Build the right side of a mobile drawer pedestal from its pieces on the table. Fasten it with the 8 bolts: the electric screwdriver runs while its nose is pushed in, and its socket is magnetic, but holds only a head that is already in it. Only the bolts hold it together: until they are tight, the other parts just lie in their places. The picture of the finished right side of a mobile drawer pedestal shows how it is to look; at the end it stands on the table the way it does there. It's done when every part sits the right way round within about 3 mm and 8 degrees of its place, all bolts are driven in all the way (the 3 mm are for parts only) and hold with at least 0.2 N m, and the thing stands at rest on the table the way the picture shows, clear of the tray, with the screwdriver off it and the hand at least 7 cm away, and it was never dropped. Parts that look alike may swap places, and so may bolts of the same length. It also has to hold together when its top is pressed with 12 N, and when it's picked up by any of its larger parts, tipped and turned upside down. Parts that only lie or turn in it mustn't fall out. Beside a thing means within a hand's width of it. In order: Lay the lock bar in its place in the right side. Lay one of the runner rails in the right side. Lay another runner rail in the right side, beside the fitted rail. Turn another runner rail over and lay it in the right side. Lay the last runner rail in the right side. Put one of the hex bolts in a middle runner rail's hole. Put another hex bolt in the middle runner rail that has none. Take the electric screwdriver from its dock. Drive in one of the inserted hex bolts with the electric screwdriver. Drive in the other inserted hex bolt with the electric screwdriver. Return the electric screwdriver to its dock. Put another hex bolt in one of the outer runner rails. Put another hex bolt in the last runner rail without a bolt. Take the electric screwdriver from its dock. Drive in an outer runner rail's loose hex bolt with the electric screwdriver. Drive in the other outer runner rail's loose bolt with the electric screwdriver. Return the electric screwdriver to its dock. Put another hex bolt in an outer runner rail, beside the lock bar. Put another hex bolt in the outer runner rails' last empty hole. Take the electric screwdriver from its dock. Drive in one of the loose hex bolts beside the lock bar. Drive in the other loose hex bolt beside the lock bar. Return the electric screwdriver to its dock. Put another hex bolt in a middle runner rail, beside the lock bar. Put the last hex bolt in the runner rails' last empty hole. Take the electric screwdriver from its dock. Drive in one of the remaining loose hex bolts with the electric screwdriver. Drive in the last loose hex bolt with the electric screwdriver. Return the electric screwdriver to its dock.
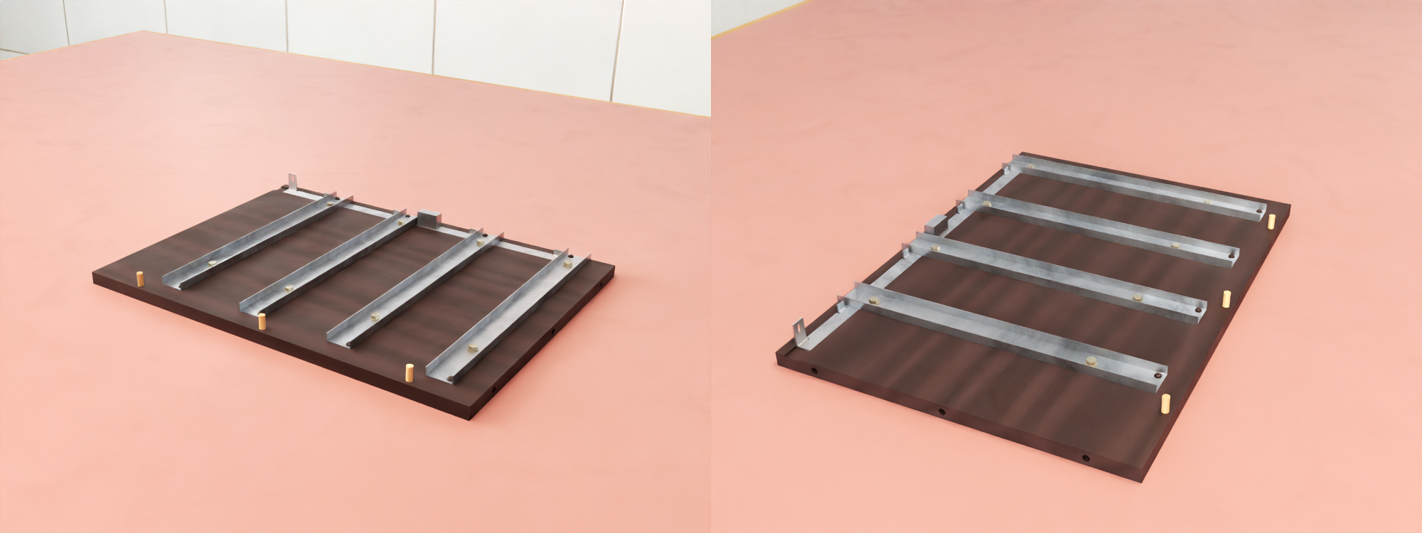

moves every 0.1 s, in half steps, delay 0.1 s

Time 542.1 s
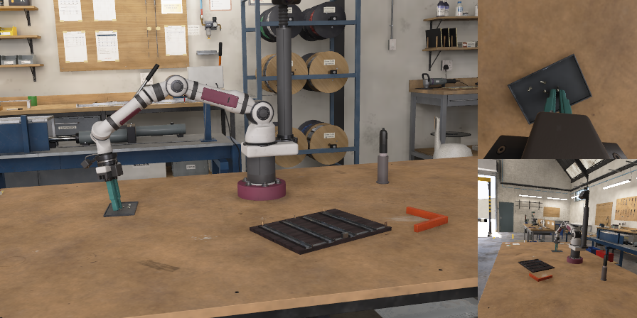C511 R397615645516599494461501408006

hold
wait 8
R500498500
R500486500
R503472499500498500500
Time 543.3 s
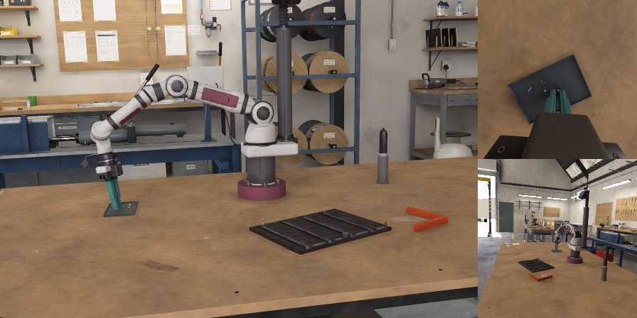C511 R397615646516599494461501408006

R510464489499492497500
R521464478499486497500
R538476467500476496500
R548486456500468494500
